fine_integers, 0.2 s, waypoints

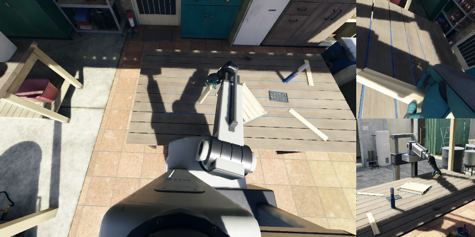R 588 -64 109, -16 -15 -98, 66 72 -21, 13, tips 17 24 105, 18 72 104, 7 33 70, -8 29 64, -17 31 56. Base. Camera 10 172 884, 36 1 -93, 3 -100 0
58819,-6360,10904,-11041,-28246,2958,1278,1727,2425,10506,1782,7157,10442,675,3250,7011,-781,2860,6392,-1706,3110,5625,0,0,0

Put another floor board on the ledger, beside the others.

57429,-9336,10791,-8835,-29160,3220,37,1694,3260,10219,1845,6395,10147,674,3170,7016,-793,2863,6273,-1627,3034,5720,10,16,2
